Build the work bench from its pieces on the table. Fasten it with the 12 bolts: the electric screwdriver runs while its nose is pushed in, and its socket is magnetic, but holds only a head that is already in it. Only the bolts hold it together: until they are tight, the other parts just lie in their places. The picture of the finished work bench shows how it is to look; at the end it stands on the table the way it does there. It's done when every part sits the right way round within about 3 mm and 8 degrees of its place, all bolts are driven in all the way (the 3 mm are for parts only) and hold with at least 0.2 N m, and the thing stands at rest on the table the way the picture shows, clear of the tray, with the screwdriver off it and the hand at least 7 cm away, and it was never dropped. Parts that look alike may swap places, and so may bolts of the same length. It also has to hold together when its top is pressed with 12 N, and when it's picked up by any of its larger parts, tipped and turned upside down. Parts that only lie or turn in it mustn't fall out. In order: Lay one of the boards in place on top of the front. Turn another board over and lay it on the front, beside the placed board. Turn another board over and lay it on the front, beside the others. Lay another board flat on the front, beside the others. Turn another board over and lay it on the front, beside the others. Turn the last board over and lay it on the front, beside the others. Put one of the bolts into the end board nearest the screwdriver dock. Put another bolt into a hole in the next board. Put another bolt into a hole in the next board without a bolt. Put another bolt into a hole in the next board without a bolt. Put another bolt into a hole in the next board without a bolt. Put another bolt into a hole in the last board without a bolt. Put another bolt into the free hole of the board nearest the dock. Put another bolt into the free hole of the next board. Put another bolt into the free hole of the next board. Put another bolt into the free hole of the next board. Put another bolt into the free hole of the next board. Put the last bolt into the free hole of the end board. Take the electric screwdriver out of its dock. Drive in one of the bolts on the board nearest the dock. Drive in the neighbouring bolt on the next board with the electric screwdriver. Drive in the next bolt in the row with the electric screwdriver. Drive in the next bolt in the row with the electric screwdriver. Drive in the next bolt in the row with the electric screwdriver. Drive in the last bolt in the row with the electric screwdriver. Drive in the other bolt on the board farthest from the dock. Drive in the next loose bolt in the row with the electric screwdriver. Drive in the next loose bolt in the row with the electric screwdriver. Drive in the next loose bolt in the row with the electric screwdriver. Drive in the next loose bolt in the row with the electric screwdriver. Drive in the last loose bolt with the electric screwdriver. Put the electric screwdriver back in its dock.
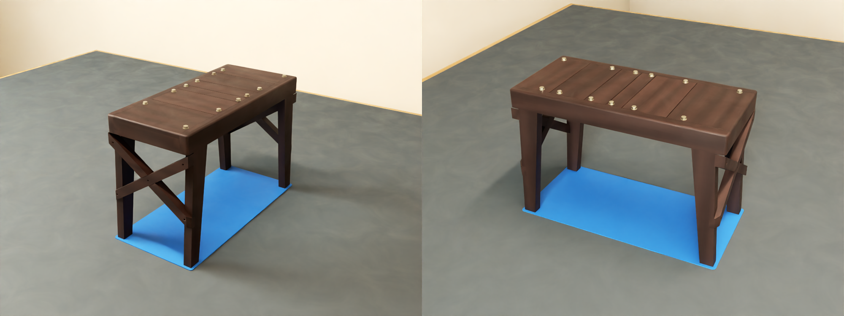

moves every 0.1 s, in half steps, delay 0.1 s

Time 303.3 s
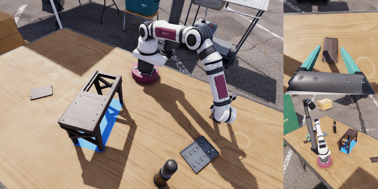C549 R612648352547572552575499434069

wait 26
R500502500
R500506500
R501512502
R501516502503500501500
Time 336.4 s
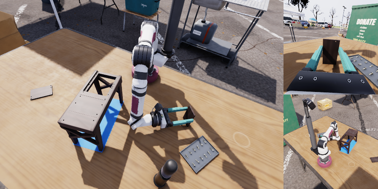C549 R566636340598502520520499402054

R471448486492496514500
R454438480487494521500
R439434475484494528500
R428436475482496533500
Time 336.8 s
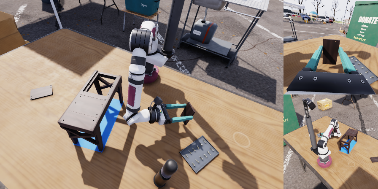C549 R560626337597514522523495403054

R419442475482498538500
R414446478484500541500
R411448482485504543500
R408452488488508544500
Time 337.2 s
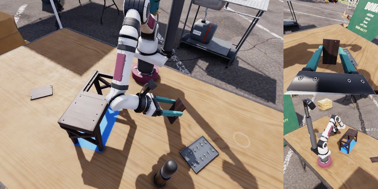C549 R543613332588543519526490404054

R404454493490512547500
R397456497490516552500
R391458503493520552500
R393464511495522551500
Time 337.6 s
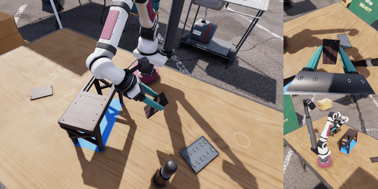C549 R521603331569572506520489403054

R393470518497524550500
R392476525500528548500
R392482532502530547500
R392492537505532545500
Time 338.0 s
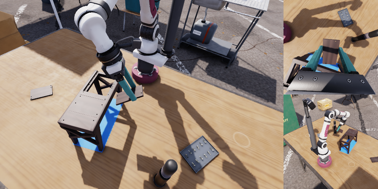C549 R498596334539592493504491400054

R397502541510532542500
R409520543514528536500
R426536540514522529500
R452540530511514519500
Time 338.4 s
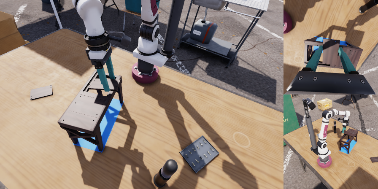C549 R476597343509599493483495402054

R477536516509508511500
R492524507
R499514503
hold
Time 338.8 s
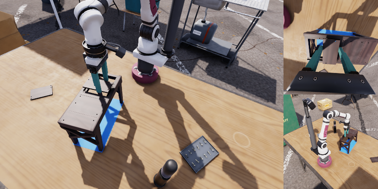C549 R470604347499600499477499403054

hold
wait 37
R500504500501500497500
R502506499500500496500
R501508497499500494500
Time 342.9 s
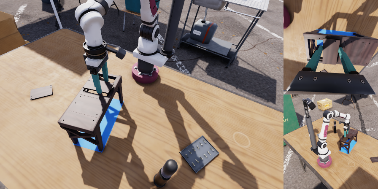C549 R470605347500600500477500403054

R502510499
R500508500
R498506501
R496502500
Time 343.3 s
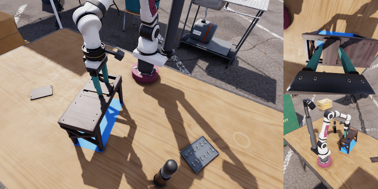C549 R470607347503600499477500403054

R496500500
R497500502499500503500
R498502501500500504500
R498504501501500506500
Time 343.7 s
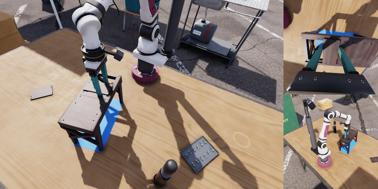C549 R469607347502600499477499403054

R498504501499500505500
R499502498
R499500498499500503500
R500500496499500503500
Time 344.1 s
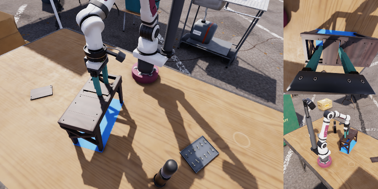C549 R469608347499600498477498403054

R501500497497500502500
R500502500496500500500
R500502500496500500500
hold
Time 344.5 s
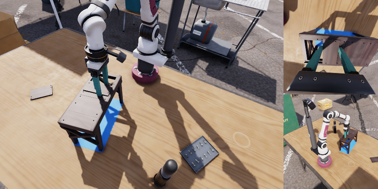C549 R469608347498600496477496403054

hold
hold
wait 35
R500500500500500500514
R500500500500500500506
